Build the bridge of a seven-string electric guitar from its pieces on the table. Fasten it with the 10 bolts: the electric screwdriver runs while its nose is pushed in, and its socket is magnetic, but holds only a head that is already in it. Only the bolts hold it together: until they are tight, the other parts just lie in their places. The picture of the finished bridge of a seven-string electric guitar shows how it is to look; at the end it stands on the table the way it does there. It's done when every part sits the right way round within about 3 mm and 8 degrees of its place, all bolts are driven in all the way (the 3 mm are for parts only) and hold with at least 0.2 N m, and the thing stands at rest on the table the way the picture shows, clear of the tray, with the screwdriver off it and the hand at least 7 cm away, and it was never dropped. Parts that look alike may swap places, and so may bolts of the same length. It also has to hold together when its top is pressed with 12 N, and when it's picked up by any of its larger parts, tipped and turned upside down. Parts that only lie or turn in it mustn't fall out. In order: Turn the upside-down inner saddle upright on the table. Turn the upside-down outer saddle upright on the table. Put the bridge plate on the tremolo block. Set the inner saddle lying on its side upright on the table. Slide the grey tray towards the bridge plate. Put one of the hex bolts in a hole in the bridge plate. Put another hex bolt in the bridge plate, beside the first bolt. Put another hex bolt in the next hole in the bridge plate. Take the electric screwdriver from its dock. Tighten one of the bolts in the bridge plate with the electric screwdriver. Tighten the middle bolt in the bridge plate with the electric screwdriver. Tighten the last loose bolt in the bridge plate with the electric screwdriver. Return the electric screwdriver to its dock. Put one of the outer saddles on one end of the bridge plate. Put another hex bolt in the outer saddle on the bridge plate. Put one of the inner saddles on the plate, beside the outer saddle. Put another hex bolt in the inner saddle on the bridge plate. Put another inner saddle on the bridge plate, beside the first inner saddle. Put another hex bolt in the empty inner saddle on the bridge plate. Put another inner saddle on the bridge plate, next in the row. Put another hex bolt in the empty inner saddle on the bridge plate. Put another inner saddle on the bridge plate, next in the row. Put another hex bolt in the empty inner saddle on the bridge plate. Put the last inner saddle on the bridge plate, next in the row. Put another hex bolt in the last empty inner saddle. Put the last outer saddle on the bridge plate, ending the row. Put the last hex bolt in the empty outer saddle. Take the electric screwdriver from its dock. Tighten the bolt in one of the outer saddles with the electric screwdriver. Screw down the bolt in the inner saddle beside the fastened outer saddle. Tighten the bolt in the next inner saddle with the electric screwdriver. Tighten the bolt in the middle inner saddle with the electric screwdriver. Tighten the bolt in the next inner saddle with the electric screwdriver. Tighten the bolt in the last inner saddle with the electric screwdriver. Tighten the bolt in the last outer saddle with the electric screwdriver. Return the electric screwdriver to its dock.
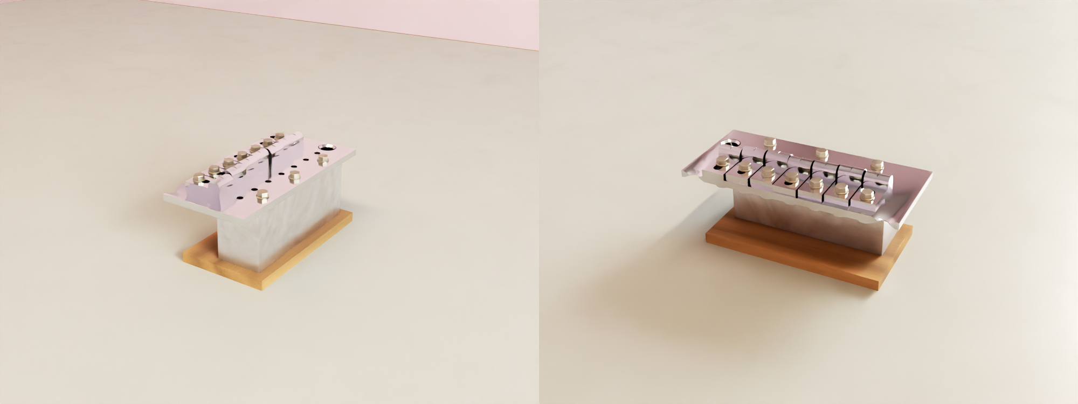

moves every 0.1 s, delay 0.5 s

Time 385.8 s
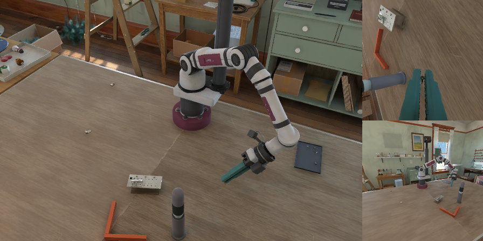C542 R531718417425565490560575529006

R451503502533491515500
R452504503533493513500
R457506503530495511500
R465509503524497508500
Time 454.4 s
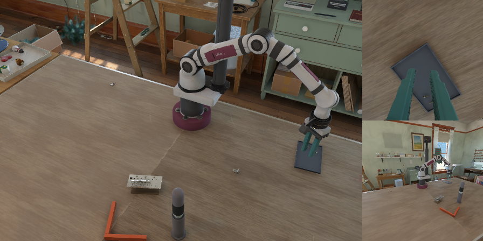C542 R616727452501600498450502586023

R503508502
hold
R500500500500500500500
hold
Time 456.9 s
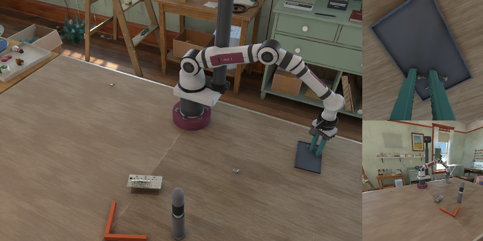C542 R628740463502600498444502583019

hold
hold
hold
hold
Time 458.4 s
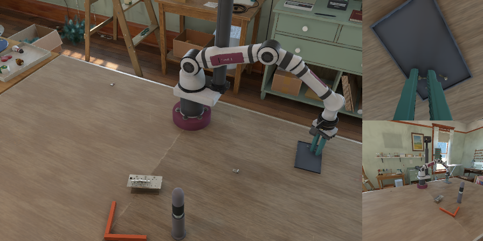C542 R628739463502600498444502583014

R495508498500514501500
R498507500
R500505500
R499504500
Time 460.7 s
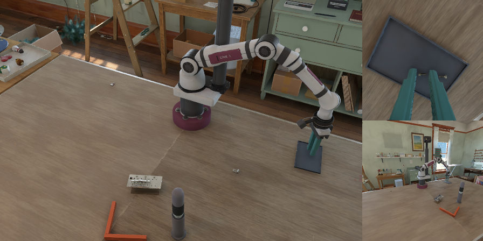C542 R623736463501600498489502599019

R501499498499466500503
R501500499500467500503
R502500499500467500503
R502501499500468500495
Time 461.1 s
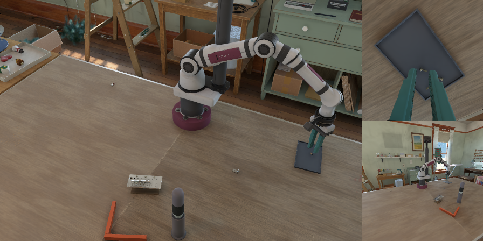C542 R624733461502600498455503589019

R501502499500470500500
R501503499500474500500
R501503499499478500500
R500503499500484500500
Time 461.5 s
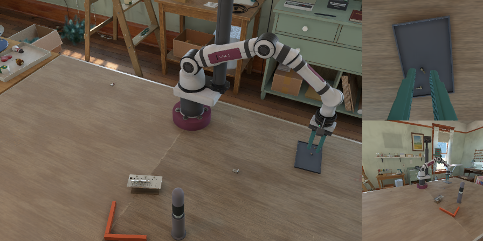C542 R625733459503600499414503551022

R500503499500491501500
R501502500500496500500
R501501500500498500500
R500500500
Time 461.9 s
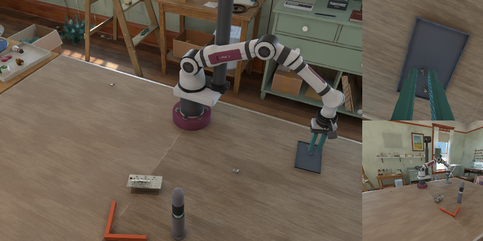C542 R627734458503600500401503511017

hold
hold
hold
hold
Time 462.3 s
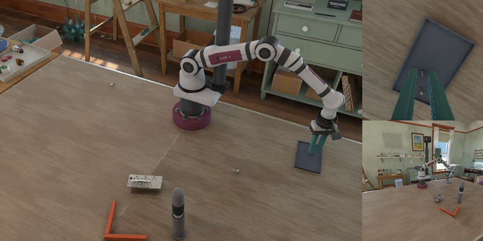C542 R627735458502600500400502498017

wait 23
R500502500500500500497
R500506500
R500510500
R500513499
R500512499500499499500
R500509500
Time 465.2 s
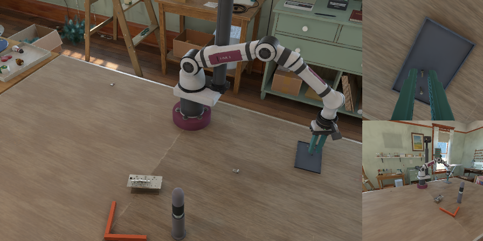C542 R627735458502600500400502498017

R500506500500500500500
R500502500
R500502500500500500486
hold
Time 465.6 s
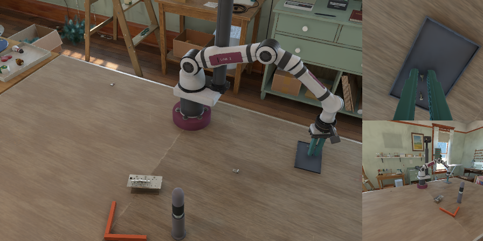C542 R627739458502600500400502498014

hold
hold
hold
hold
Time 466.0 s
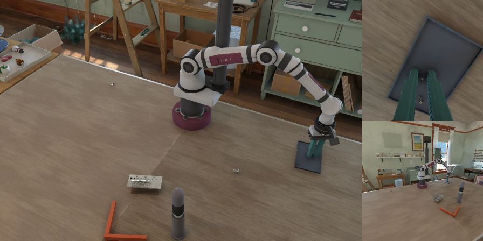C542 R627741458502600500400502497014

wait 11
R500499500
R500492501
R496483497499502500500
R488476490499504501500
R478474480497507504500
R466477471496511507500
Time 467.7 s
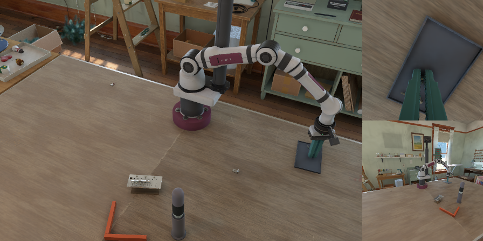C542 R627741458502600500400502497006

R457482467494514510500
R454486469493515512500
R452489470493515512500
R450492471493516513500
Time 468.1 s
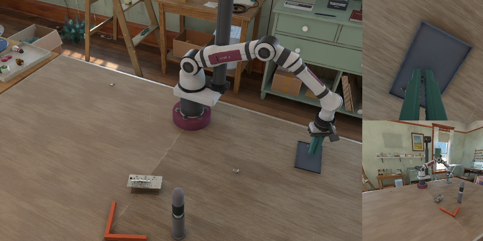C542 R626736457503600499400503499006

R450493472492516514500
R450493474491516514500
R449493475490516514500
R448493477490516514500
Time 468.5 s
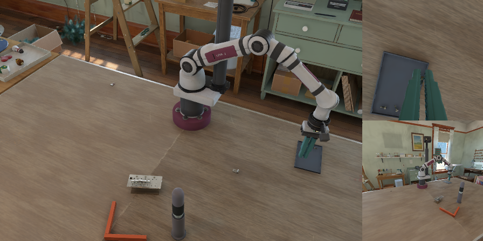C542 R608726444490599492402492519006

R448493478490516514500
R447493479490516515500
R446494481490516515500
R447495484489516515500
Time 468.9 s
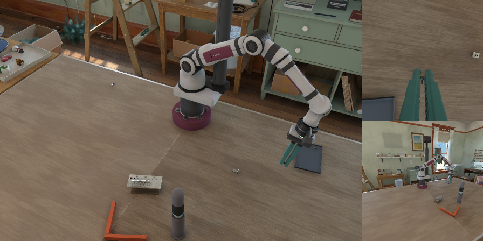C542 R586722432470595487412479543006

R447496486489515516500
R446497487488515516500
R445498487488514516500
R445498487488514516500
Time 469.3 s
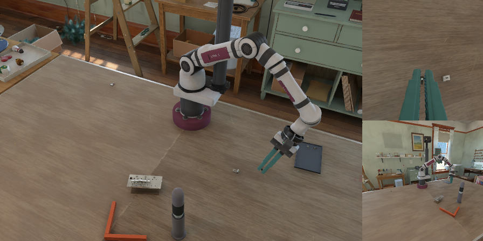C542 R563719423449585484430471565006

R446498489488513516500
R448498491487513516500
R448499493487512516500
R447499495487511516500
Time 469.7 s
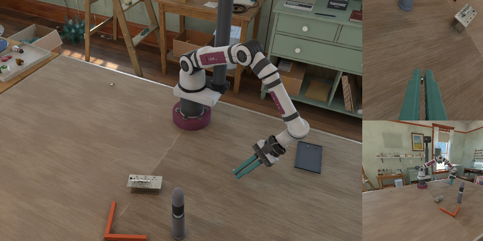C542 R543717418432571486451469582006

R447501497488511515500
R449504498488510514500
R455507500490508512500
R464510501493506510500
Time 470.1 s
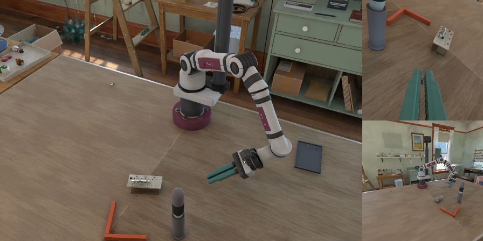C542 R520716414415552491475477594006

R475511501495505507500
R485511501
R493508500
R498504500500500500500
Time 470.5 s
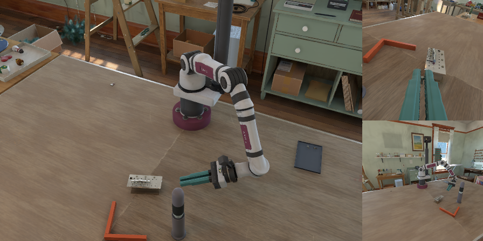C542 R495716413404529500498493600006

hold
hold
hold
hold
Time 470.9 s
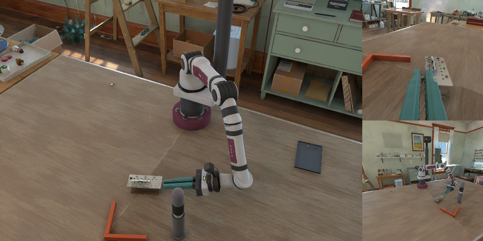C542 R485720414402519506506501600006

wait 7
R496500501
R490500504
R483500507
R477500508
R476500509
R478501508
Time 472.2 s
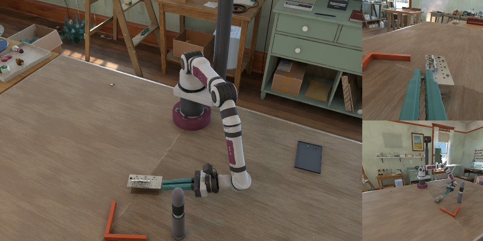C542 R483722414402519506506501600006

R484502506
R490503504
R495502502
hold
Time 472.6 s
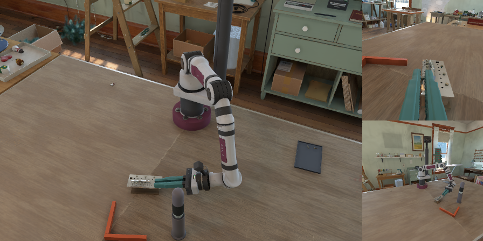C542 R475722417402519506506501600006

R500500500
hold
hold
R500501500
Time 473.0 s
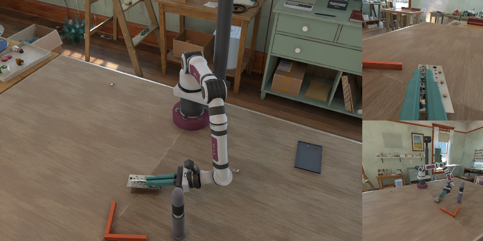C542 R469722419402519506506501600006

R500504500
R500505500
hold
hold
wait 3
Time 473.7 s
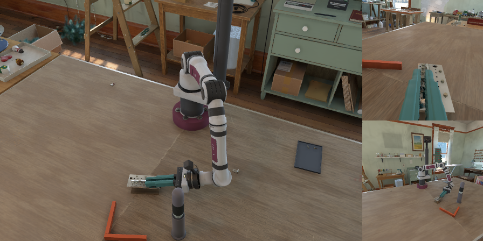C542 R469724419402519506506501600006

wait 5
R500500500500500500515
R500500500500500500505
hold
hold
R500497500
R501491501
R505483502498500499500
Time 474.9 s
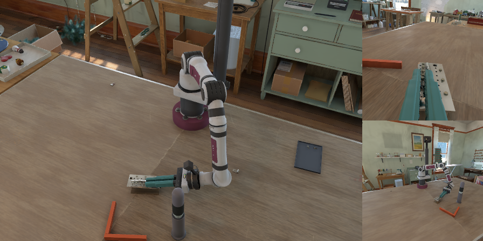C542 R469724419402519506506501600006

R512474502495500497500
R523475502489501491530
R535484503481504484500
R541492505476508480500
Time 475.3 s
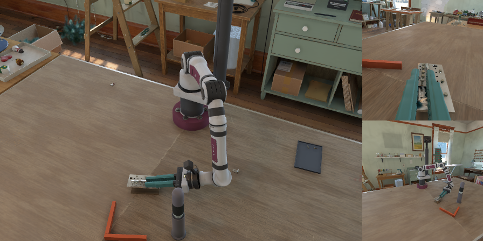C542 R469723419402519506506501600011

R540498506475511479500
R539501507476513478500
R539503507477515477500
R538504507479517477500
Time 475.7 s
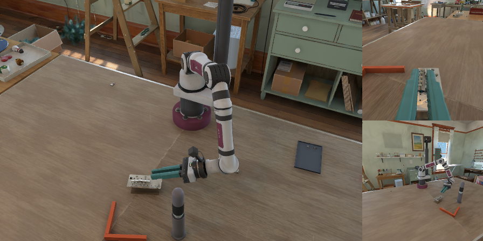C542 R476714420404529503507513599011

R537503507480519478500
R537503508481520478500
R537504510482522478500
R537506511484524478500
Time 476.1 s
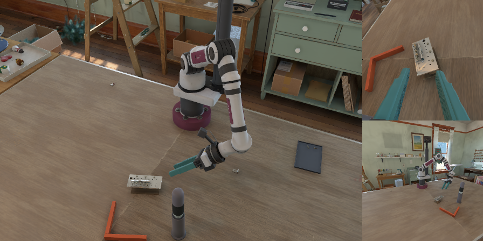C542 R493713424418558500530542585041

R537507511486525478500
R537508512488526479500
R537510513490527480500
R537511513491528480500
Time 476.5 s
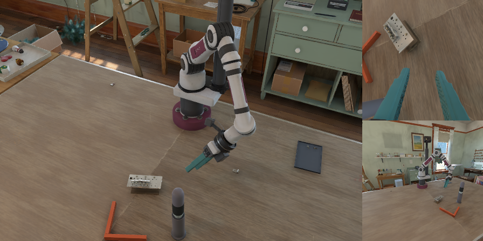C542 R507715427438578499561550562041

R536512513493530481500
R535513514495530482500
R534515516497529484500
R529517516499525488500
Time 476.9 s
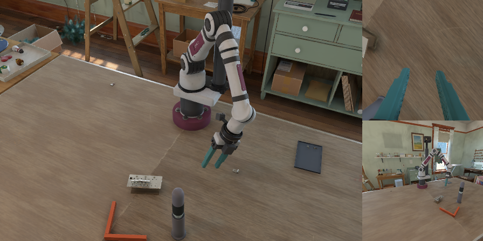C542 R525719433466594497592534519041

R522520513501518492500
R515520508503510496500
R507515504
R502509502502501499500
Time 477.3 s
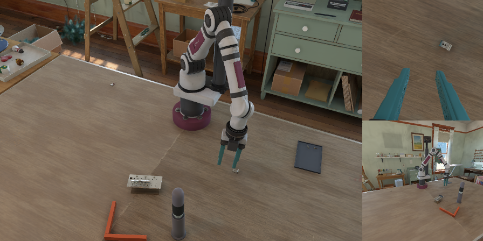C542 R540724438487599496597512480041

R501504501
hold
hold
hold
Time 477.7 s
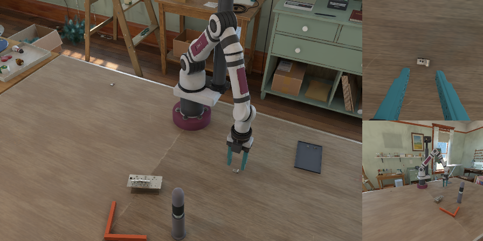C542 R550733443498600499589501453041

hold
hold
hold
hold
hold
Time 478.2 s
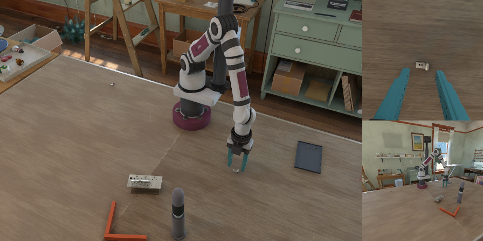C542 R551734444499600500588501453041

hold
R500502500
R500505500
R500509500
R500512501500500501500
R500512500
R500512500
R500509500
R500506500
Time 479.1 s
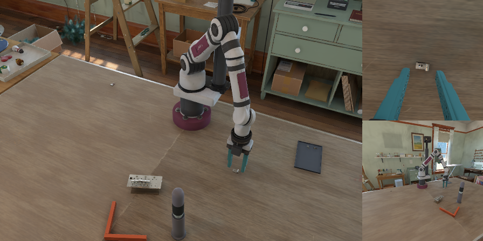C542 R551736444499600500588501453041

R500503500
R500502500500500500476
hold
hold
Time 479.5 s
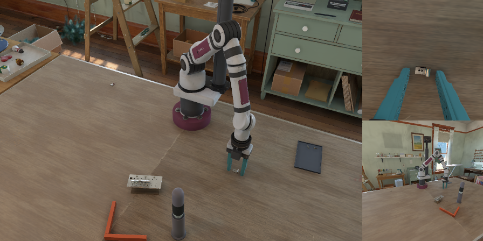C542 R551740444498600500588502453041

hold
hold
hold
R500502500500500500492
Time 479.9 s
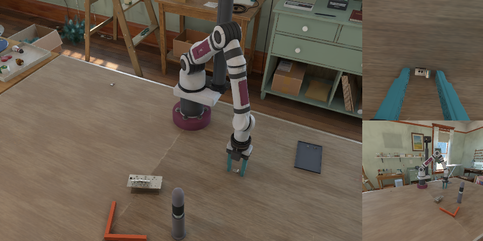C542 R551741444498600500588502453034

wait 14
R501497500
R500489500
R496477498498498499500
R489468494496494498500
R477468487496484499500
R466472481496473501500
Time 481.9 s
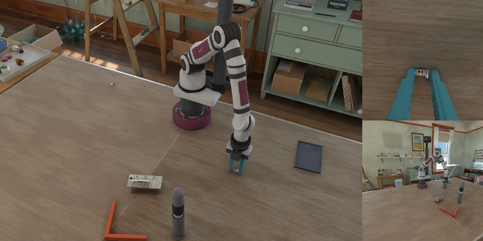C542 R551741444498600501588502453023

R460478479496467503500
R458484480497465505500
R457488482499465505500
R456491484499464505500
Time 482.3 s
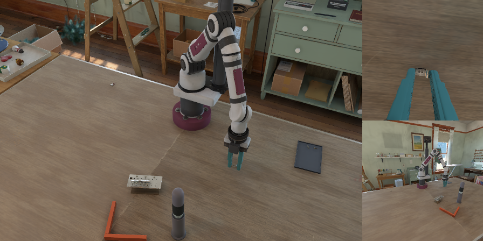C542 R547731442501600496591498460023

R456494486499464505500
R455497487500464506500
R454499488501465505500
R454500488501465504500
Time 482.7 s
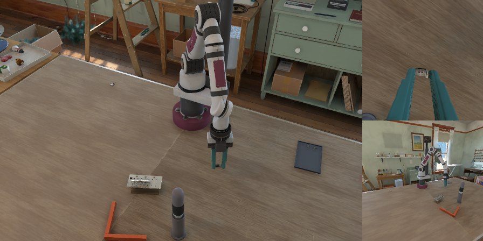C542 R529722434501600492600500507023

R454501489500464504500
R454503491501464504500
R455505493502466504500
R456506494502468503500
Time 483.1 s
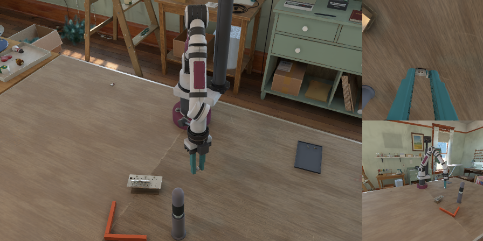C542 R511720429500600491586505552023

R462510496502474502500
R470514498502481501500
R481514499502489500500
R490511500
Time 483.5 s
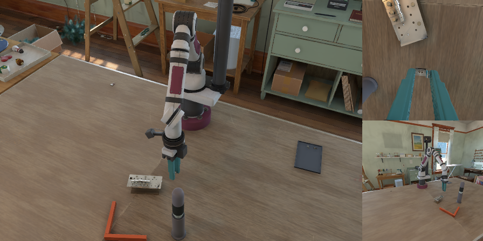C542 R488720423500600493542506591023

R496507500
hold
hold
hold
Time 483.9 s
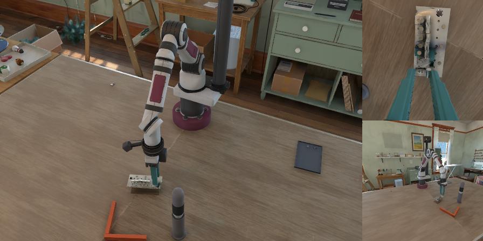C542 R475724421500600496511504599023

hold
hold
hold
hold
hold
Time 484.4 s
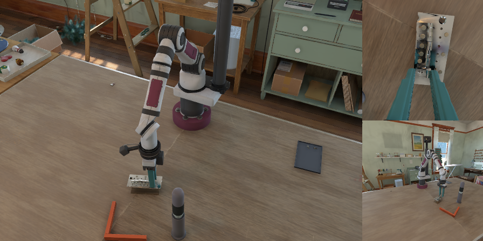C542 R472727421500600497507503600023

hold
hold
hold
R500502500
R501504500
R501505500
R500505500
hold
R500501500
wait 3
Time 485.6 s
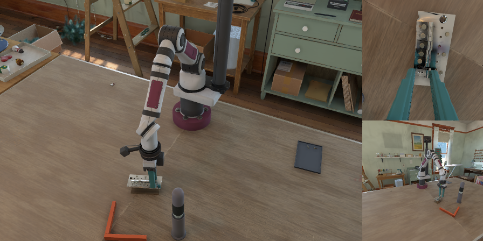C542 R472729420500600497507503600023

hold
R499500500
R499501500
R499503500
R500504500
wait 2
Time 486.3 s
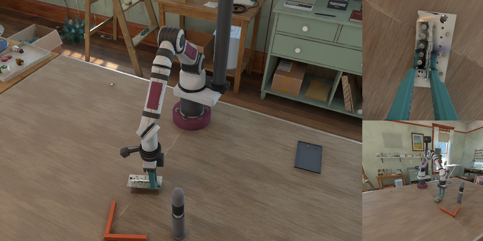C542 R472730420500600497507503600023

hold
hold
hold
hold
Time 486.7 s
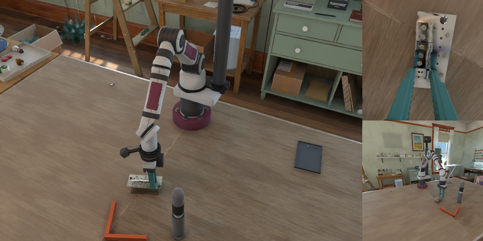C542 R472730420500600497508503600023

hold
hold
hold
hold
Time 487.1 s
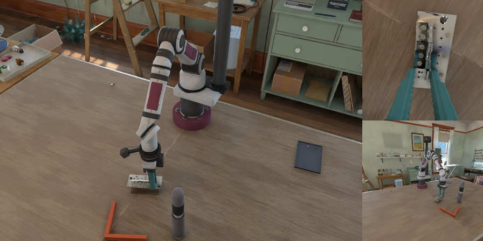C542 R472730420500600497508503600023

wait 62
R499502500
hold
R499501501
hold
R500501500
hold
